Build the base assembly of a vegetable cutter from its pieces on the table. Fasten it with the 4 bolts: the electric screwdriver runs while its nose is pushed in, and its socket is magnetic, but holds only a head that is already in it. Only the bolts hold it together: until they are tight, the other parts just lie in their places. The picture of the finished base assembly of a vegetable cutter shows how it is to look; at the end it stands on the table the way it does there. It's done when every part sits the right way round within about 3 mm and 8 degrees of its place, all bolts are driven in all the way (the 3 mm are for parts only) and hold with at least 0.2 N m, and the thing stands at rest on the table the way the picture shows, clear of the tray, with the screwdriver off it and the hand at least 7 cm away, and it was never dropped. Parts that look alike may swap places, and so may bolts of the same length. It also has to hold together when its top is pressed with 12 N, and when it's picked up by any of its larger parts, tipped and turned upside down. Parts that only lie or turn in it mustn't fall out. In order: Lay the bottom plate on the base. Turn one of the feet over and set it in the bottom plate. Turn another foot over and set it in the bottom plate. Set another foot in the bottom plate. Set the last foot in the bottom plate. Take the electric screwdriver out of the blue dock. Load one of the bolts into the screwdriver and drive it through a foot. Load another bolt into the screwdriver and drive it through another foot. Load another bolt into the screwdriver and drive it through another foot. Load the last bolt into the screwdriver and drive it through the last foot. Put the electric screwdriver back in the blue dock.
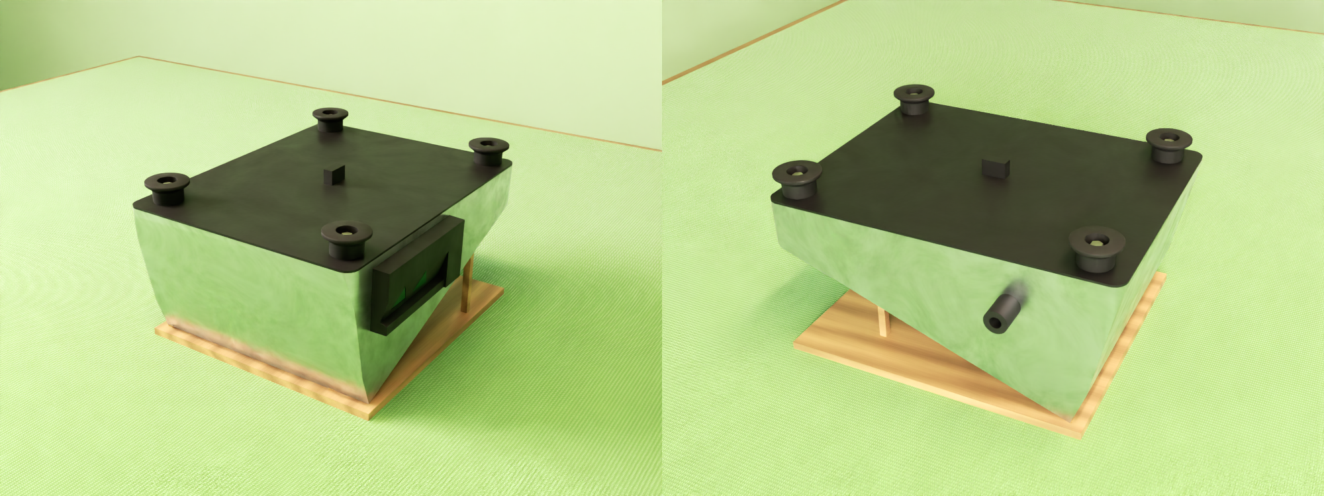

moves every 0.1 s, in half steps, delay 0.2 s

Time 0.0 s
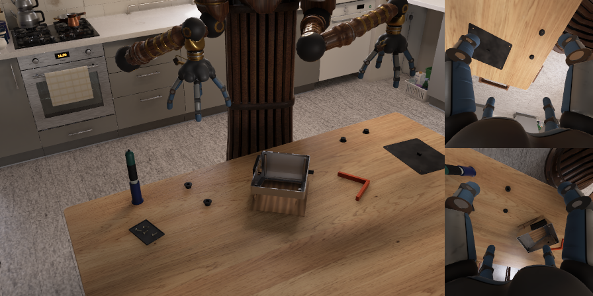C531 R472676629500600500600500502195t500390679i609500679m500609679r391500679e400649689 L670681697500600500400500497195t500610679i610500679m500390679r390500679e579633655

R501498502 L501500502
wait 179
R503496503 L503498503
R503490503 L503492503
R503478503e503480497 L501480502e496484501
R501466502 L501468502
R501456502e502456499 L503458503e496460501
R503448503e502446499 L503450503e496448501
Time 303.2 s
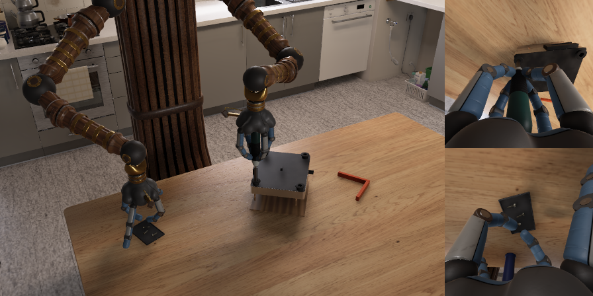C531 R422753555500600501404500527015t500483663i644500659m500518663r354500658e338644605 L522704582500600501458499591025t500522678i523499678m499477678r478500678e563654677

Lt501479487
L501512504t501479487
Lt501479487i466500476m502536476
L501512504i467511477m512535476r533489478
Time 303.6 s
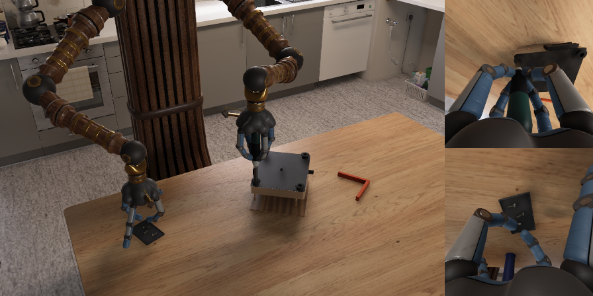C531 R422753555500600501404500527015t500483663i644500659m500518663r354500658e338644605 L522705582500600501457499590025t500522678i522496677m495477678r478503678e563654677

L501512504i470523479m521531479r526479482
Li470526478m523530479r526477482
L499514504t500479487i469525477m521531478r526476481
L497514503i467525476m520532477r526476481
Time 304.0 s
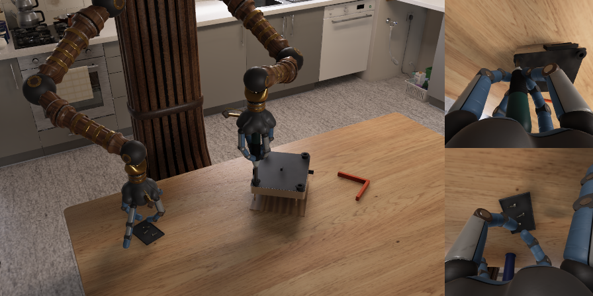C531 R422753555500600501404500527015t500483663i644500659m500518663r354500658e338644605 L523705583500600501457499590020t500521677i520486676m488481677r483511676e562654677

Lt500478486i467512479m509532478r529490479
hold
L495512503
L497512503i468513479m511532478
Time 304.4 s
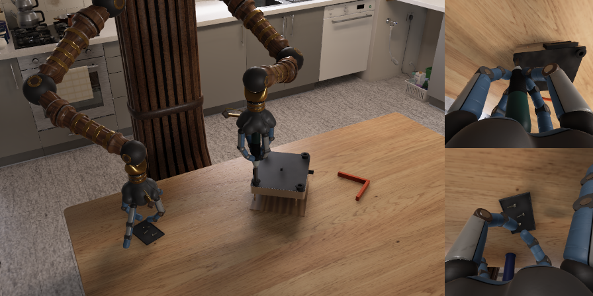C531 R422753555500600501404500527015t500483663i644500659m500518663r354500658e338644605 L523705583501600501457499590022t500522677i523489677m492480677r483509676e562654676

Li469514480r529488479
L499514504i469515480m513531478
Lr529487479
hold
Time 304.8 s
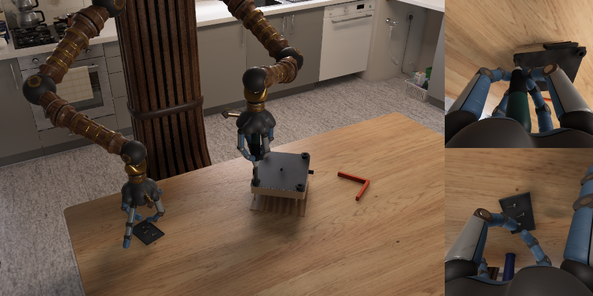C531 R422753555500600501404500527015t500483663i644500659m500518663r354500658e338644605 L523705582501600502458499591021t500521677i521487676m489481677r483511676e562654676

hold
Li469516480
Lm514531478r529486479
hold
Li469517480
hold
Lr529485479e363624515
Lm515531478
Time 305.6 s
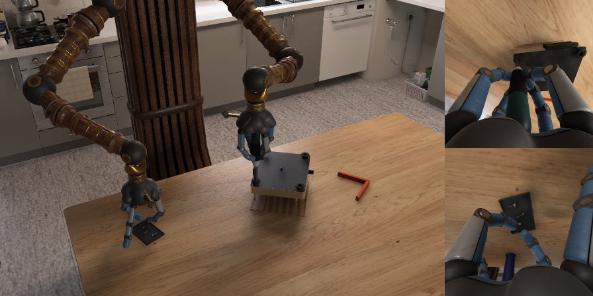C531 R422753555500600501404500527015t500483663i644500659m500518663r354500658e338644605 L523705583501600501458499591021t500521677i521487676m489481677r483511676e562654676

L499510512i468512479m511531478r529488479
L497498512r528488480e479522509
L498494508i470516480e514492502
Lt500482489i474514484m512527482r525490483
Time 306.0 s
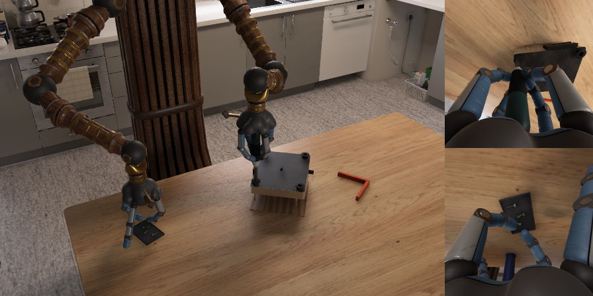C531 R422753555500600501404500527015t500483663i644500659m500518663r354500658e338644605 L523705582500600502457498590020t500521677i520484675m487482676r484512675e546668677

L501500504t500492496i488505494m504512494r511496494e509492496
Lt500501500i500499500m499500500r499500500
Lm499499500r499500500
Lt500501499i501500499m500499499r498500499
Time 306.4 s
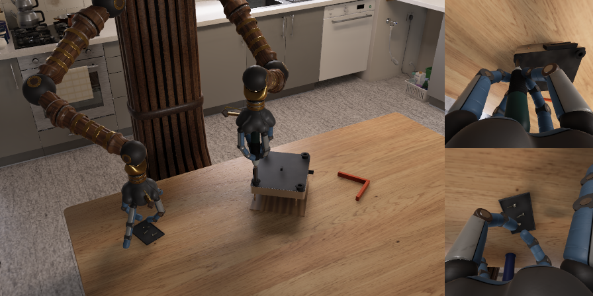C531 R422753555500600501404500527015t500483663i644500659m500518663r354500658e338644605 L522704583500600501458499591020t500521677i520484676m487481676r484512675e549667678

Lt500502499i501501499m500499499r498500499
Lt500504500i504502500m501496500r495499500
Lt500512501i513508501m505486501r485493502
Lt500515502i520509502m512481502r481491503
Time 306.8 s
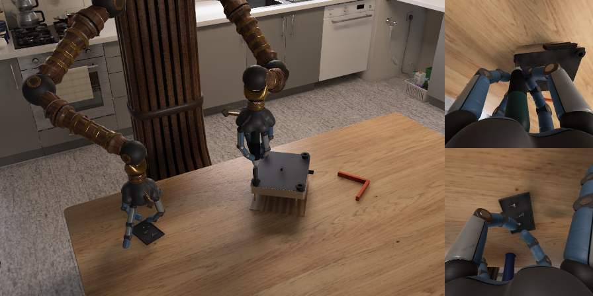C531 R422753555500600501404500527015t500483663i644500659m500518663r354500658e338644605 L522704583500600501458499591025t500523677i522483676m486479677r481513675e549667678

Li515512503m511485502r484491503
Li508509502m508492501r491494502
Li502507501r496496501
Li500503500m502500500
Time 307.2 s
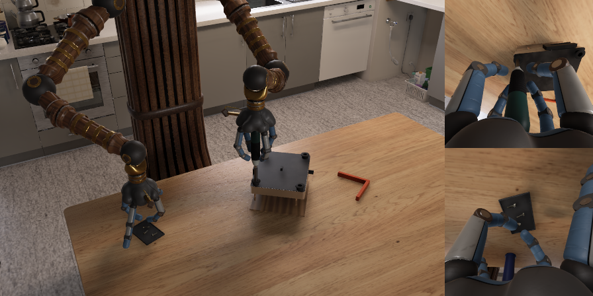C531 R422753555500600501404500527015t500483663i644500659m500518663r354500658e338644605 L522704583500600501458499591052t500536678i536491677m494465678r467505677e549667678

L501498504
L501492504e512486495
L501488502
L501486502i500501500e517480492
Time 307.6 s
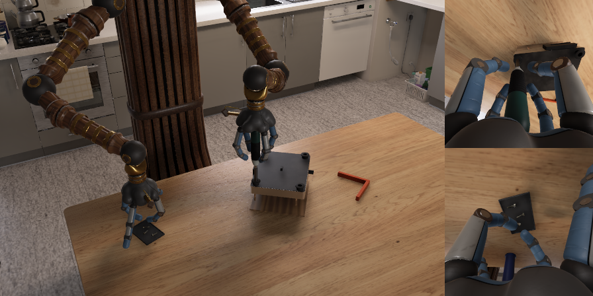C531 R422753555500600501404500527015t500483663i644500659m500518663r354500658e338644605 L522704583500600501458499591059t500539679i540499679m499460678r461500679e549667678

L500486500
L501488498498500501500e516482494
hold
L501496502498500499500
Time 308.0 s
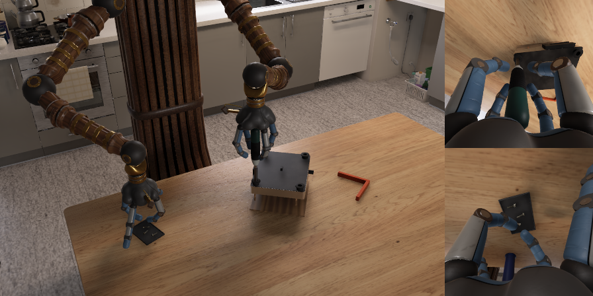C531 R422753555500600501404500527015t500483663i644500659m500518663r354500658e338644605 L522701583500600501458499591059t500539679i540500679m499461678r461500679e552663677

hold
hold
hold
hold
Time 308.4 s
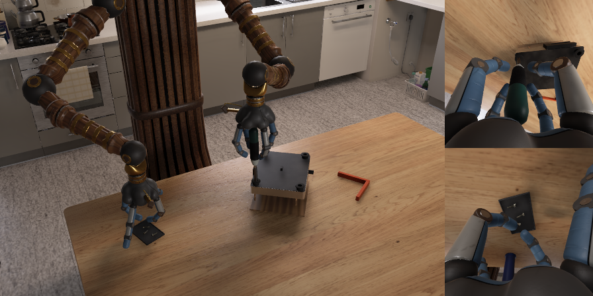C531 R422753555500600501404500527015t500483663i644500659m500518663r354500658e338644605 L522700582500600500458500591059t500539679i540500679m499461678r461500679e554662677

hold
hold
hold
hold
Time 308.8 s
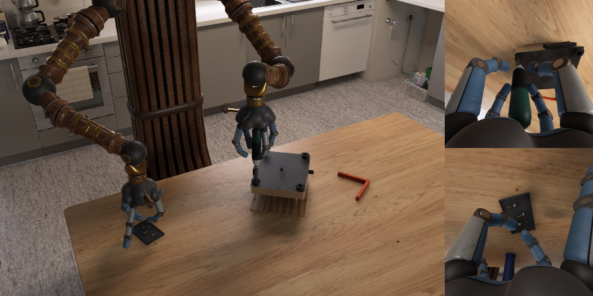C531 R422753555500600501404500527015t500483663i644500659m500518663r354500658e338644605 L522700582500600500458500591059t500539679i540500679m499461678r461500679e554662677

hold
hold
hold
hold
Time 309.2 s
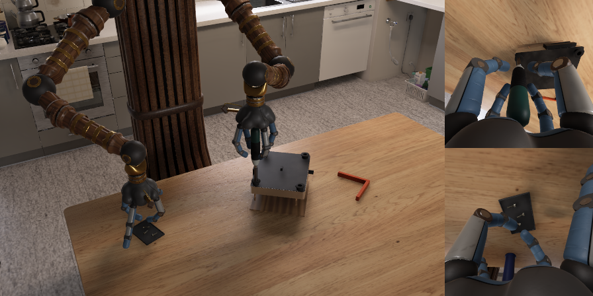C531 R422753555500600501404500527015t500483663i644500659m500518663r354500658e338644605 L522700582500600500458500591059t500539679i540500679m499461678r461500679e554662677

hold
hold
hold
hold
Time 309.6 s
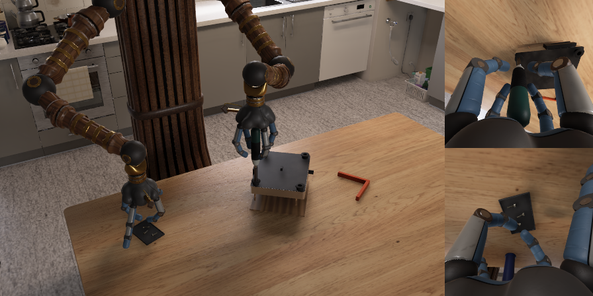C531 R422753555500600501404500527015t500483663i644500659m500518663r354500658e338644605 L522700582500600500458500591059t500539679i540500679m499461678r461500679e554662677

hold
hold
hold
hold
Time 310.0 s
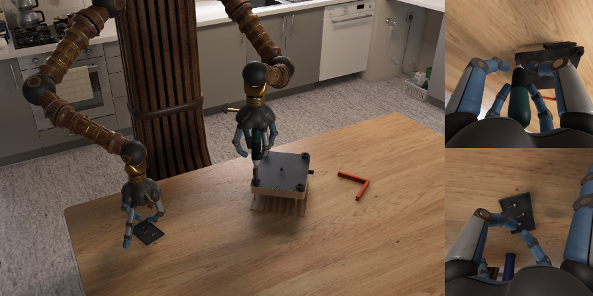C531 R422753555500600501404500527015t500483663i644500659m500518663r354500658e338644605 L522700582500600500458500591059t500539679i540500679m499461678r461500679e554662677

hold
hold
hold
hold
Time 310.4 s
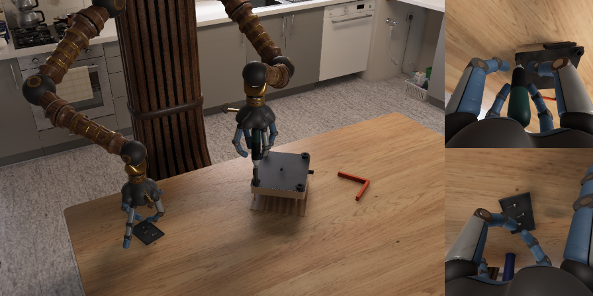C531 R422753555500600501404500527015t500483663i644500659m500518663r354500658e338644605 L522700582500600500458500591059t500539679i540500679m499461678r461500679e554662677

hold
hold
hold
hold
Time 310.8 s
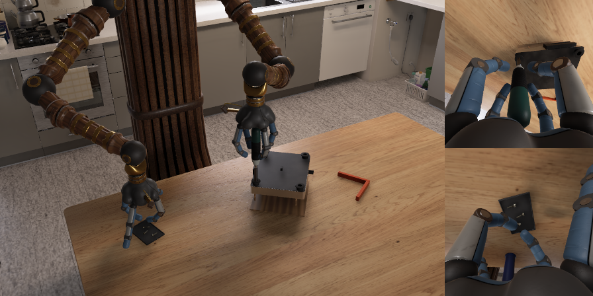C531 R422753555500600501404500527015t500483663i644500659m500518663r354500658e338644605 L522700582500600500458500591059t500539679i540500679m499461678r461500679e554662677

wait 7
L499502502501500498500
L498506501501500496500e505484489
L496508501501500496500e509478488
L498508501501500496500
L498508501e508486492
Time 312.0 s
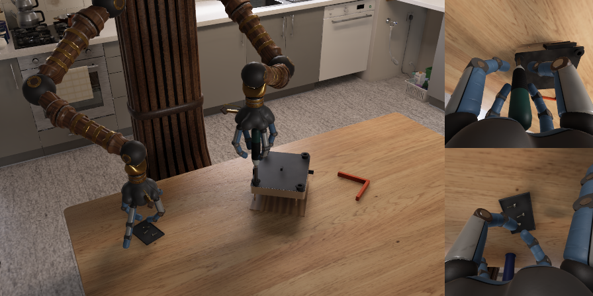C531 R422753555500600501404500527015t500483663i644500659m500518663r354500658e338644605 L522701582501600500458500591059t500539679i540500679m499461678r461500679e554661676

L499508502e514484493
L503504503
L503502505
hold
